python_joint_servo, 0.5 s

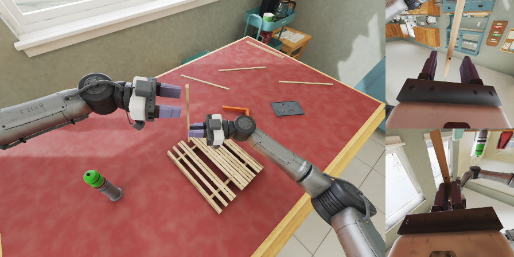R joints 51 31 -59 87 141 -44 -90, 559 -13 190, 0 100 0, -99 0 -16, 11. L joints 96 42 -96 102 -14 30 -84, 534 27 352, 3 -98 -20, 99 0 14, 50. Torso joints 352. Base. Head -2 54. Camera 233 -3 651, 59 -3 -81, -4 -100 0
right.servo_j([0.898, 0.533, -1.028, 1.522, 2.454, -0.776, -1.574])
right.gripper.move(0.011)
left.servo_j([1.679, 0.731, -1.672, 1.777, -0.250, 0.522, -1.459])
left.gripper.move(0.050)
torso.move(0.352)
base.move(0.000, 0.000, 0.000)
head.move(-0.043, 0.943)

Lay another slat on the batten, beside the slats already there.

right.servo_j([0.899, 0.534, -1.029, 1.523, 2.454, -0.776, -1.573])
right.gripper.move(0.000)
left.servo_j([1.953, 0.704, -1.851, 1.788, -0.392, 0.562, -1.187])
head.move(-0.040, 0.943)
